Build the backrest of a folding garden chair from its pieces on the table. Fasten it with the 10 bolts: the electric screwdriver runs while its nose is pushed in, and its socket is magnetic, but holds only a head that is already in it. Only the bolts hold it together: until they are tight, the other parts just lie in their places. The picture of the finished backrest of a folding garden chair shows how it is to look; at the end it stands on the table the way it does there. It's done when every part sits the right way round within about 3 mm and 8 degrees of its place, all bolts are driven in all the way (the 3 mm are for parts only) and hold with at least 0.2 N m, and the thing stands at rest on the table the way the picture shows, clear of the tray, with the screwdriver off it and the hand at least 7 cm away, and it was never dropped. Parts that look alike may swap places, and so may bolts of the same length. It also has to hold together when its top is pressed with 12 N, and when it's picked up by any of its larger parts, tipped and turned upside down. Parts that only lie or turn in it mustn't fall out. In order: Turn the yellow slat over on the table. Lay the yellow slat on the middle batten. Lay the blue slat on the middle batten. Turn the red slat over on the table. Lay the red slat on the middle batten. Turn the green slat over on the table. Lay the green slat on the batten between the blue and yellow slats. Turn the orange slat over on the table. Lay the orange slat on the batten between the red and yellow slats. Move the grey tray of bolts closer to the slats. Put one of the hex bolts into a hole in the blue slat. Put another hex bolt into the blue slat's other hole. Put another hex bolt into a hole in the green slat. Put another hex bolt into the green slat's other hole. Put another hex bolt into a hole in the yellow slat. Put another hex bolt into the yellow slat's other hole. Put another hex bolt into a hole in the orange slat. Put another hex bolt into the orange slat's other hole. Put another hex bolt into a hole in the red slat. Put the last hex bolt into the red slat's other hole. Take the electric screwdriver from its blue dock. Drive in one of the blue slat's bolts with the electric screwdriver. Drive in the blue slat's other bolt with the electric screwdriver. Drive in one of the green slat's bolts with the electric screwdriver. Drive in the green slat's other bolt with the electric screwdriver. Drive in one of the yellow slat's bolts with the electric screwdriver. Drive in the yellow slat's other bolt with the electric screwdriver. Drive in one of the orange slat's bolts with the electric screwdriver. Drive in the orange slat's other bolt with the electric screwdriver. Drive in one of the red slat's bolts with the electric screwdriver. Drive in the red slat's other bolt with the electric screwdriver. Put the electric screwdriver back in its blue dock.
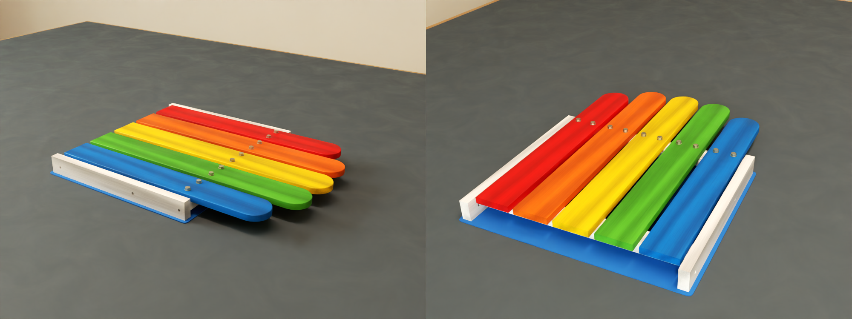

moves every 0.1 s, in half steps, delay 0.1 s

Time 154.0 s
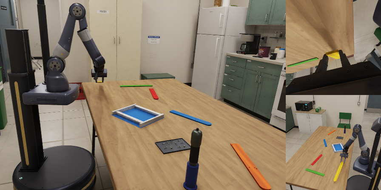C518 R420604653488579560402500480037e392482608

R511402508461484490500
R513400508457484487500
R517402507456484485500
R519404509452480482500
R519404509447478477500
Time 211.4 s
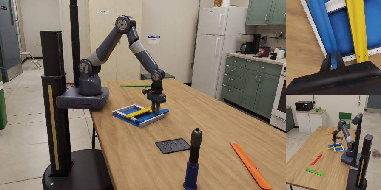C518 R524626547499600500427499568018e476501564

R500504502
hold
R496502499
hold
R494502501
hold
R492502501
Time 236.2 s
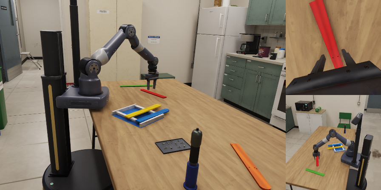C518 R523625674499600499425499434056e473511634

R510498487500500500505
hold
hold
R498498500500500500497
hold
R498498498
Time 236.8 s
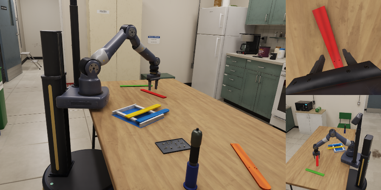C518 R525625672499600499425499434061e475511632

hold
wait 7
R498500498500500500497
R498506500500500500507
R498514500500498500494
R498522500
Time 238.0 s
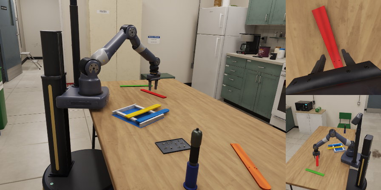C518 R525625672499600499425499434055e475512632

R498528500
R498526500
R498518498
R498512498
R498508498
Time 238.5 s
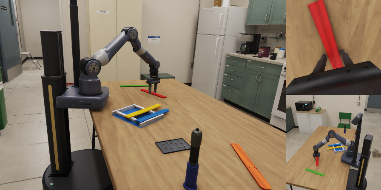C518 R525632672499600499425499434048e477516634

hold
hold
hold
R498498498500500500481
hold
hold
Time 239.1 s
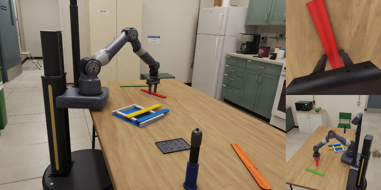C518 R525633672499600499425499434043e477516634

hold
hold
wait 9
R500494500
R500488500
R498476500
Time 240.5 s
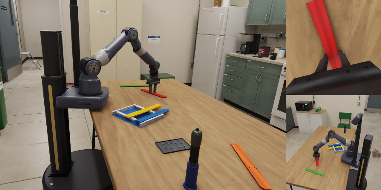C518 R525633672499600499425498434037e477516634

R498464498
R497454493500502500500
R493452483500506500500
R487456466500514500500
R481468442500524500500
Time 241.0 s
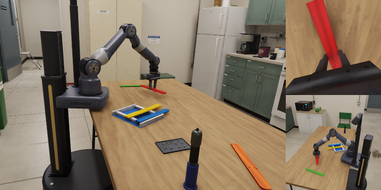C518 R524622670499600499423499436037e474510631

R474480423500532500500
R466486408500540500500
R463490399500544500500
R462494395500544500500
R461494399498542500500
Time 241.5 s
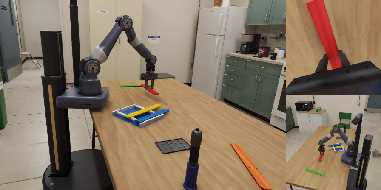C518 R516618646499600500406499467037e468498619

R463494399498544500500
R463492397500544502500
R462492395500544502500
R462492397498544500500
R462492395498544500500
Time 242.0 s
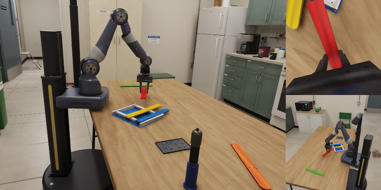C518 R506617619499600500400499508037e462489604

R462494395498544500500
R462494395498544500500
R463494399500542500500
R463494399500542502500
R468498408498540502500
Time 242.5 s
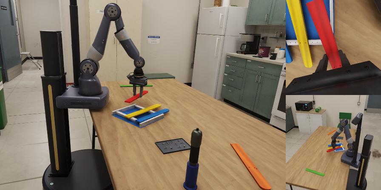C518 R495615591499600501412499548037e454483590

R474506423498534500500
R481516442498524500500
R489526464498514500500
R495532481
R497532493
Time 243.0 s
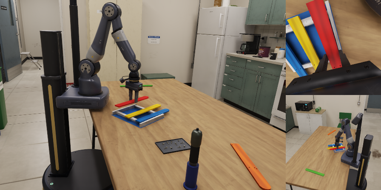C518 R490619575499600500426499568037e454483581

R498524498500500500500
R500516500
R500508500
hold
hold
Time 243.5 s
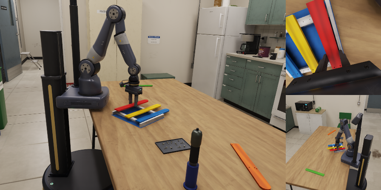C518 R489624575499600500426499568037e460487579

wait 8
R500500500
R500502500
R500504500
R500508502
R500508502
R498508500
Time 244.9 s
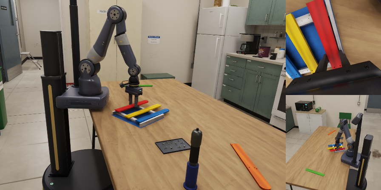C518 R489626575499600500426499568037e462487579

R498506500
R500504500
R500502500
hold
hold
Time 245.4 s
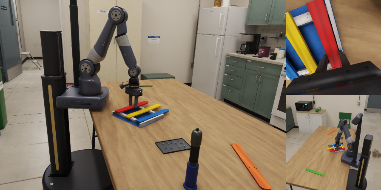C518 R489627575499600500426499568037e464488579

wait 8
R498500500
hold
hold
hold
hold
hold
hold
hold
R498498498500500500514
R498500498500500500505
hold
hold
R500498500
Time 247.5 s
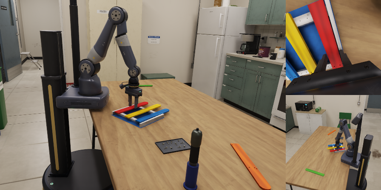C518 R489627575499600500426499568042e464489579

R500494500
R498486500
R498486500
R500492500
hold
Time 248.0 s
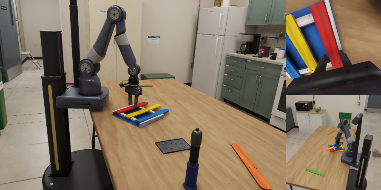C518 R489625575499600500426499568042e461487579

hold
R498500500500500500486
hold
hold
hold
